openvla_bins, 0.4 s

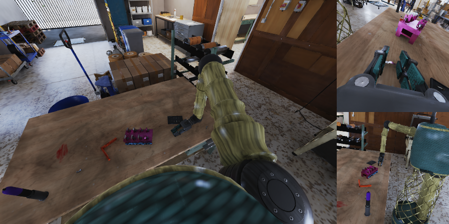R 53 176 957, -83 55 -1, -44 -66 61, 30. Base. Head -27 47. Camera 1616, 0 -68 -73

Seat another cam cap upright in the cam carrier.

128 130 130 128 128 128 61 128 128 128 128 128
